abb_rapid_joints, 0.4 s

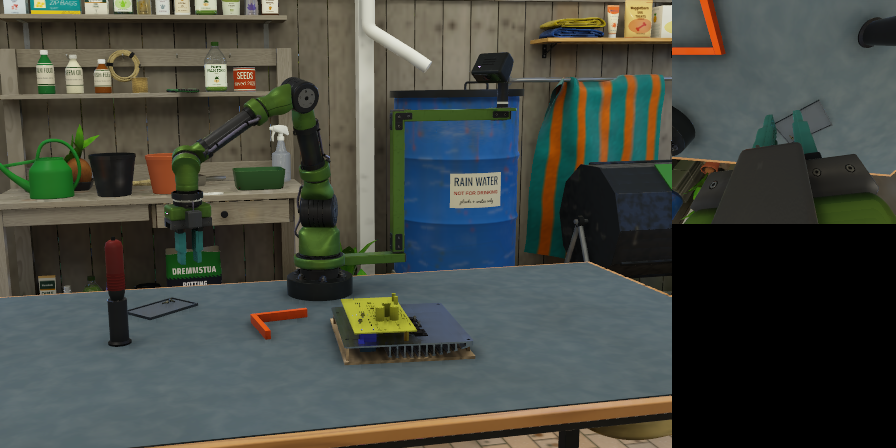R joints 22 17 -46 111 -7 68 -111, 164 -326 146, -5 -1 -100, 34 -94 -1, 26. Camera 1863 -316 510, -97 19 -17, 19 98 -1
MoveAbsJ [21.6,17.3,-46.4,110.9,-7.4,68.1,-111.0], vmax, fine, tool0;
g_MoveTo 26.2;

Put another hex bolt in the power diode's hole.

MoveAbsJ [37.3,24.4,-47.4,110.8,3.1,62.9,-119.0], vmax, fine, tool0;
